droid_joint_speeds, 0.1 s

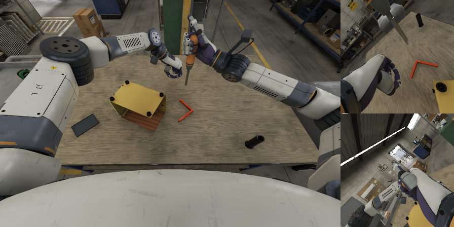R joints 65 51 -72 110 47 8 117, 552 -29 489, -12 98 13, 99 10 13, 0, tips 66 95 79, 21 33 69, 5 29 63, -11 27 60, -28 40 72. L joints 90 10 -108 50 137 -56 -66, 647 -25 240, 0 0 -100, 0 100 0, 0, tips 18 -41 105, 19 -52 107, 6 -44 66, -10 -42 58, -21 -41 53. Torso joints 777. Base. Head 0 58. Camera 119 -6 714, 53 0 -85, 0 -100 0

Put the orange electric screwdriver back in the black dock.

[0.02, 0.00, -0.03, -0.02, 0.00, 0.02, 0.01, 1.00, 0.000, 0.000, 0.000, 0.000, 0.000, 0.000, 0.000, 0.000, 0.000, 0.000, 0.000, 0.000, 0.000, 0.000, 0.000, -0.01, -0.02, 0.00, -0.05, 0.00, -0.02, -0.02, 1.00, 0.000, 0.000, 0.000, 0.000, 0.000, 0.000, 0.000, 0.000, 0.000, 0.000, 0.000, 0.000, 0.000, 0.000, 0.000, 0.000, 0.005, -0.136, 0.00, 0.00, 0.00]
